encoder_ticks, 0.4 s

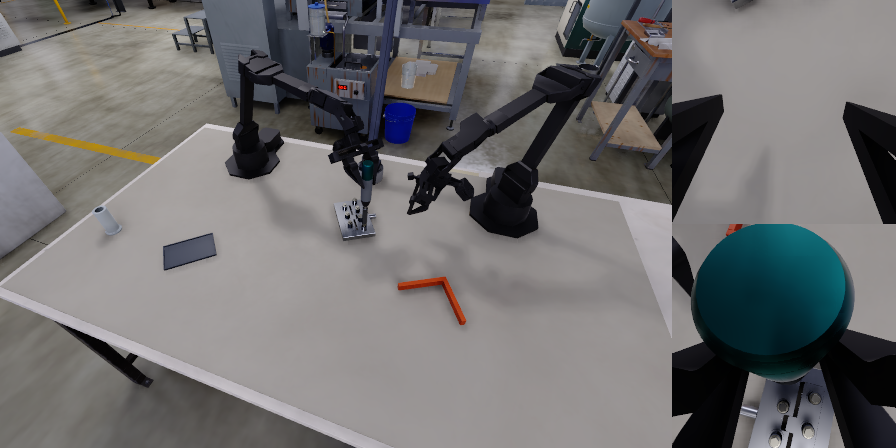R joints 72 20 77 -23 46 36, 292 65 202, 46 49 -74, 73 -68 0, 31. L joints 50 -10 125 14 51 -47, 238 192 113, 1 -32 -95, -100 0 -1, 66. Camera 967 231 738, -66 -25 -71, -34 94 -2
2870,2276,2924,1784,2572,2457,31,2622,1931,3474,2213,2630,1511,66

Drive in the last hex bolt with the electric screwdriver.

2870,2278,2922,1784,2572,2457,26,2622,1931,3474,2213,2630,1511,66
